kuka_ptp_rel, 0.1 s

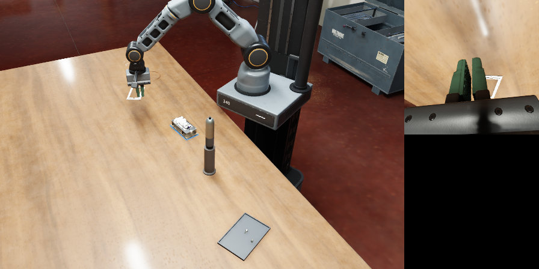R joints 47 38 96 0 45 82, 393 -355 105, 0 0 -100, 77 -63 0, 7. Torso joints 474. Base. Camera 1279 721 934, -61 -50 -61, -63 77 0

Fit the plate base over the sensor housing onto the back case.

PTP_REL {A1 2.30, A2 1.87, A3 -2.75, A4 0.04, A5 0.84, A6 -0.49}
GRIP(42.3)
